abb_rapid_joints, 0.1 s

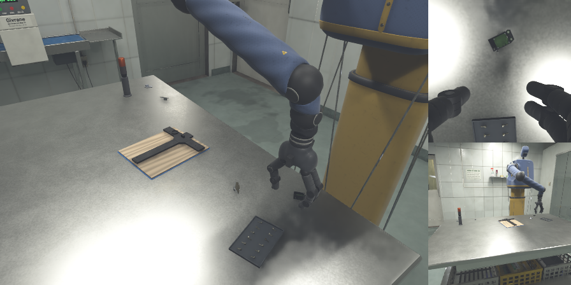R joints 73 9 -115 104 -67 -23 84, 509 95 79, 0 0 -100, -19 98 0, 78, tips 0 -53 177, 15 47 178, -15 47 178. Torso joints 933. Base. Camera 1065 495 669, -48 -69 -54, -82 57 0
MoveAbsJ [73.0,8.9,-115.2,104.4,-67.0,-23.3,83.6], vmax, fine, tool0;
g_MoveTo 77.6;
Set_thumb [0.0,-53.1,176.8];
Set_index [15.2,46.8,177.8];
Set_middle [-15.2,47.2,178.0];
Set_torso [933.1];
Set_base [0.0,0.0,0.0];

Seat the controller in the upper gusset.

MoveAbsJ [73.7,8.5,-117.5,107.6,-65.9,-24.4,71.9], vmax, fine, tool0;
g_MoveTo 76.5;
Set_thumb [0.0,-52.1,176.8];
Set_index [15.2,50.8,177.8];
Set_middle [-15.2,50.2,178.0];
